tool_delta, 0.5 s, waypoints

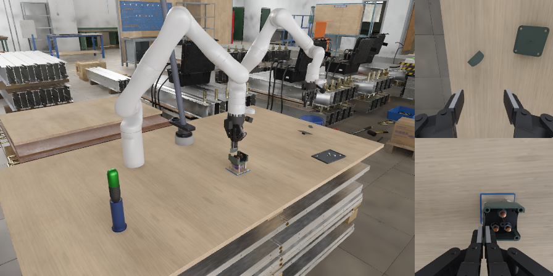R 128 526 1206, -1 100 0, 60 0 -80, 2. L 634 495 1760, 1 100 0, -76 0 -64, 57. Camera 645, 0 38 92, 100 -1 0

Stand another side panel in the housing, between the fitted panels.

R499500506500500500498
